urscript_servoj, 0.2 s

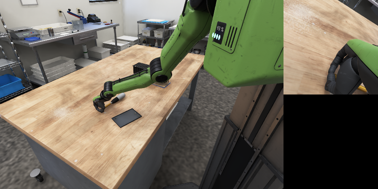R joints 11 28 52 -37 55, 478 -497 0, 6 2 -100, 60 -80 2, 0, tips 17 39 106, 20 51 108, 7 45 64, -10 43 57. Torso joints 827. Base. Camera 338 290 606, -13 -83 -54, -99 16 0
servoj([0.1942, 0.4973, 0.9033, -0.6536, 0.9662])
rq_move(255)
set_thumb([0.017, 0.039, 0.106])
set_index([0.020, 0.051, 0.108])
set_middle([0.007, 0.045, 0.064])
set_ring([-0.010, 0.043, 0.057])
set_torso([0.827])
set_base([0.000, 0.000, 0.0000])

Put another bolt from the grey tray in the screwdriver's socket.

servoj([0.1877, 0.4976, 0.9124, -0.6580, 0.9661])
set_thumb([0.017, 0.043, 0.105])
set_index([0.020, 0.047, 0.106])
set_middle([0.007, 0.044, 0.064])
set_ring([-0.010, 0.042, 0.057])
set_base([0.000, 0.000, 0.0001])
